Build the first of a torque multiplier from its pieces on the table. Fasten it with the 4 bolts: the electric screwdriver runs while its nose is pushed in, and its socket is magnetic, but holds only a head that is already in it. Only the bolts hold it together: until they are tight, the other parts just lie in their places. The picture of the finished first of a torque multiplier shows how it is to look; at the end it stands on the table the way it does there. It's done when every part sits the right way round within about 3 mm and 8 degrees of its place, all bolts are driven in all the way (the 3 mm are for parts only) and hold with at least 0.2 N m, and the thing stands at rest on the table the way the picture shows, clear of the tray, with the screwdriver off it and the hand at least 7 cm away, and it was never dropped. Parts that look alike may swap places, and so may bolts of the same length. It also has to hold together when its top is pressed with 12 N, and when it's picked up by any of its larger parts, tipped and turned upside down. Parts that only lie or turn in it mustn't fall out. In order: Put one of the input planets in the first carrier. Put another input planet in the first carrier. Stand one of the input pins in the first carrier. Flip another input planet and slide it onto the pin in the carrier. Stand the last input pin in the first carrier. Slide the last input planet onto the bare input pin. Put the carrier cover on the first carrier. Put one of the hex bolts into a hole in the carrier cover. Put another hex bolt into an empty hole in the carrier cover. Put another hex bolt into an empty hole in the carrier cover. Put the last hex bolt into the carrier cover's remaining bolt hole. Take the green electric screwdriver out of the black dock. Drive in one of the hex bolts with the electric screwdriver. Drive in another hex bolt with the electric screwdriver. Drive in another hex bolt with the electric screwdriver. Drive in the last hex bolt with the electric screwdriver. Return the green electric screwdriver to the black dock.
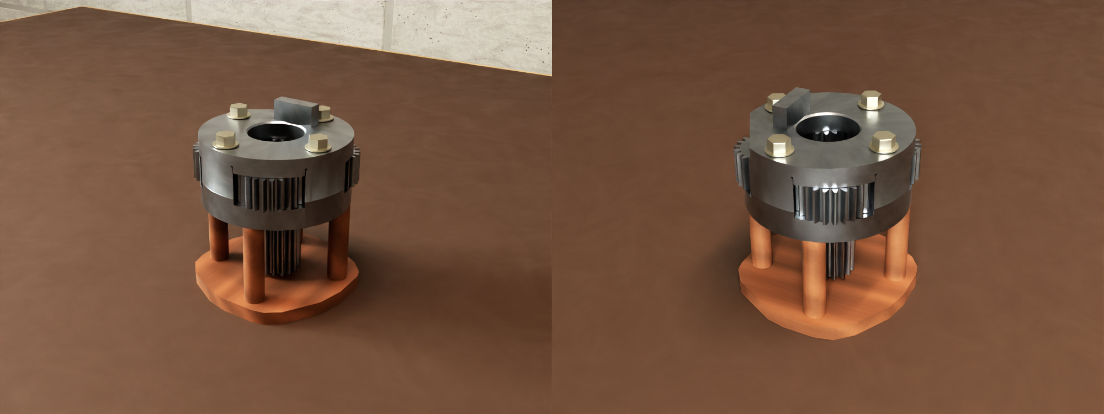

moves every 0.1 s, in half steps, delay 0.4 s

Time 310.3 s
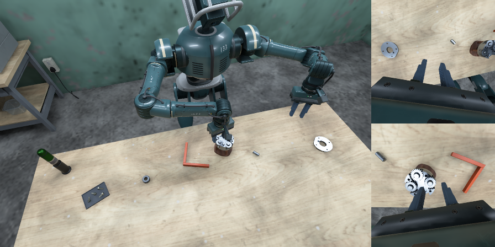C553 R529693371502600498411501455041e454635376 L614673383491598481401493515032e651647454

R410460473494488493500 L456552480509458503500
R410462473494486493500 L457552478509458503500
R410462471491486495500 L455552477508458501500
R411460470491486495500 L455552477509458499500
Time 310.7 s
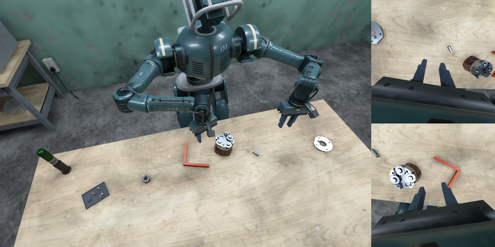C553 R509684365507600493416502446041e433632383 L603685378494599487402492481032e646653444

R412460472493486495500 L457552478509458499500
R412462474492488497500 L457552478509458499500
R414462473491488497500 L459554479507460498500
R420462475491488495500 L462560482505464498500
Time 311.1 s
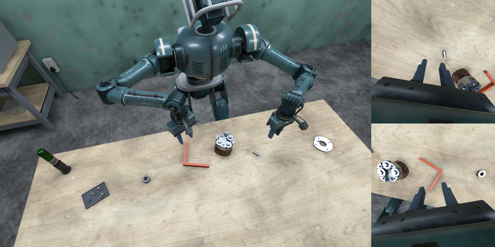C553 R489675359513598488423503437041e415632395 L593697372496600492414493450032e638660435

R431468479494490498500 L473560488503474499500
R452480487496494499500 L486546493503486499500
R473490492498496499500 L497528497500496500500
R489496496 L498510499
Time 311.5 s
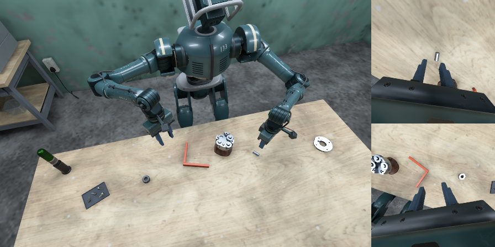C553 R470666353519597483429501429041e404632406 L584710367499600498433498426032e629666428

hold
hold
R500500500
hold
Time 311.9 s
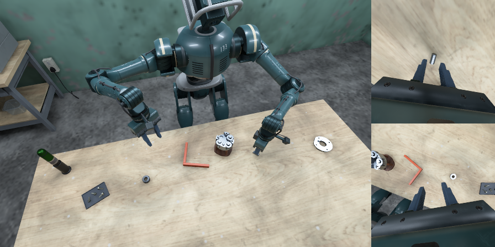C553 R463663351520596482432501427041e401632410 L582716366500600499437499422032e627669427

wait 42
L503504499
L506514496500502500500
L509526493500504500500
L507536492
L507540494500502500500
L503534497
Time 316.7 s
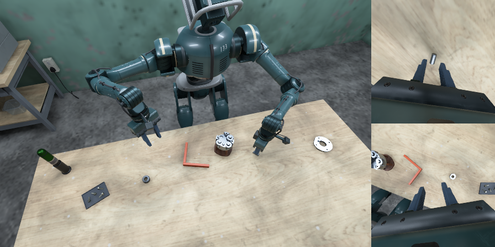C553 R463663351520596482432500427041e401632410 L583717366499600498437498422032e627670427

L503524499
L500512500
hold
hold
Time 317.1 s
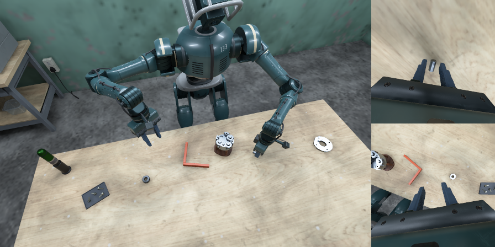C553 R463663351520596482432500427041e401632410 L584725365499600499435499424032e626672428

L500500500500500500468
hold
hold
hold
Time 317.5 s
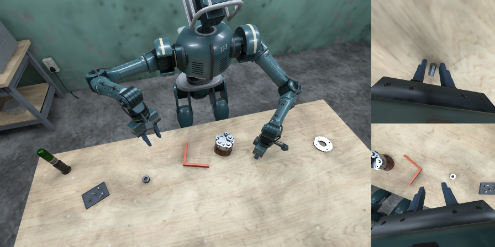C553 R463663351520596482432500427041e401632410 L584727365499600499435499424032e626673428

hold
hold
hold
hold
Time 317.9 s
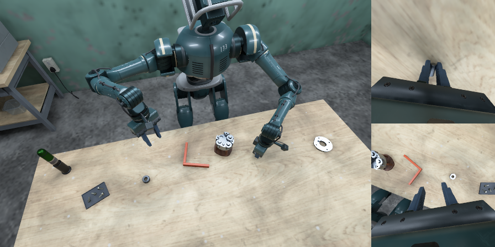C553 R463663351520596482432500427041e401632410 L584727365499600499435499424015e626673428

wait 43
R502500501498500499490 L500496500
R509502503498496495500 L500486500
R519506507498490489500 L500472500
R538510512497482478500 L496450499498498499500
R555512518495476468500 L492430499498494499500
R565512522490470462500 L480418501493486502500
R571512522487468459500 L467414503489478502500e504474489
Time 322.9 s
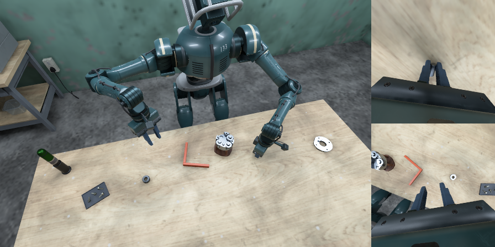C553 R465664351523596482434502425031e400633411 L584725365499600499435499424015e626672428

R573512521486470457500 L460422505486474503500
R573512521482472455500 L456430503485470505500
R573512521480472456500 L454436502485470505500e494474481
R573510522478474456500 L452438502483470505500e497464480
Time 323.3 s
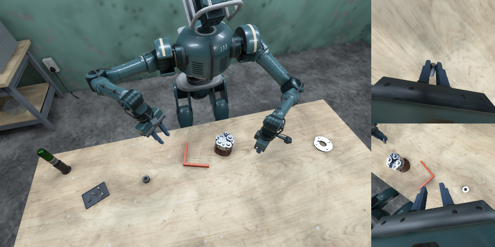C553 R477666355549586484451511413031e398636415 L581709365499600494442495419015e627667426

R571510522476478455500 L454438502483470506500e497460480
R568510523474480454500 L454436502484470509500e491462478
R570510524472482456500 L446438502486472510500
R571508522472484456500 L437442503486474510500e473460469
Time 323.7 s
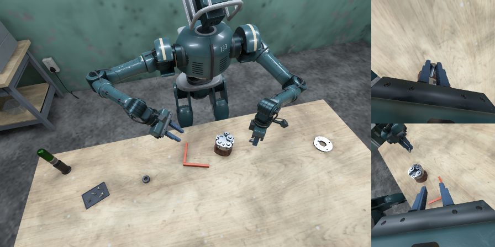C553 R494669360577563488476511404031e397640417 L571694365499598482462483409015e626661422

R574508519470488455500 L430456504488480509500
R579508516471492457500 L428472504493488506500
R581506513478496468500 L444488503497494503500e461490473
R578502507484498479500e555588478 L466496500
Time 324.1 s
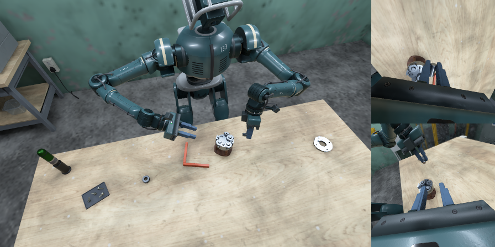C553 R510671365595531491492496400031e399648415 L560680365498595470484470406015e622653416

R561498503491500488500 L485500501
R539500499e529532489
R517500500500500500500
R504500501
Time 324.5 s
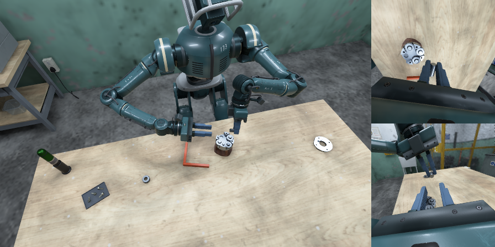C553 R527672368600502493494479402031e409669409 L546674366498593465493464407015e614650410

hold
hold
L500498500
hold
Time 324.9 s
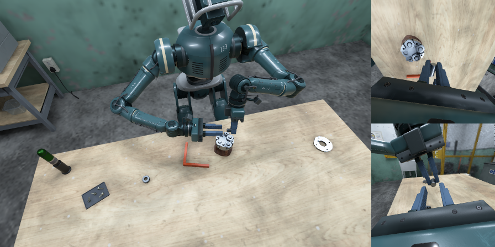C553 R535672368600498493493478403031e414673408 L545674366497593465493464407015e613650410

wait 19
R506500500
R515502499499500502500
R522502497e518506485
R529500496501500503500
R529500496
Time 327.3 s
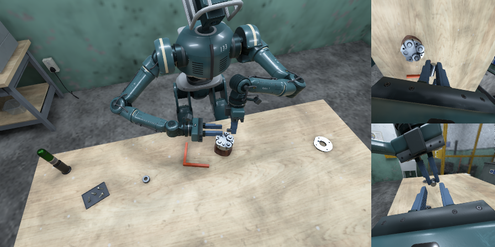C553 R535672368600499494493478403031e414673407 L545674366497593465493464407015e613650410

R524500498
R513500498
R504500499
hold
